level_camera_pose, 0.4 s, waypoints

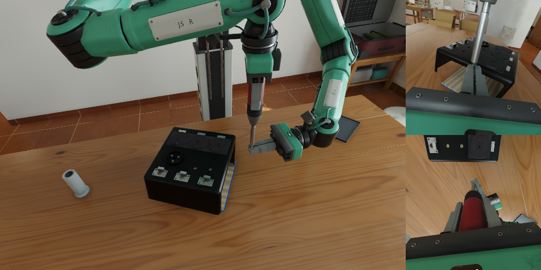R 99 300 444, 2 100 -1, 10 1 100, 36. L 107 472 446, -98 9 -17, -17 0 99, 2. Camera 624, -5 67 74, 100 8 0
R525575361502600499510501600036 L527618362402509483483500599002

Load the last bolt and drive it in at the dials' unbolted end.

R525576361500600499510501600000 L527617362402508483483500599000
